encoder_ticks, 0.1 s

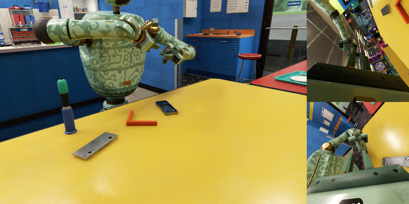R joints 109 45 -95 99 -36 66 -53, 467 -41 325, -29 89 -34, 77 1 -64, 27. L joints 49 54 -54 129 132 -13 -20, 440 38 267, 29 -95 9, 72 16 -68, 14. Torso joints 249. Base. Camera 1205 -682 411, -72 60 -35, 65 76 -3
3292,2559,963,3169,1638,2803,1446,27,2604,2665,1430,3520,3549,1906,1823,14,249,0,0,2048

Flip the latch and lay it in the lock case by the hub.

3294,2557,962,3170,1637,2801,1451,27,2474,2514,1530,3498,3540,1898,1722,7,249,0,0,2048
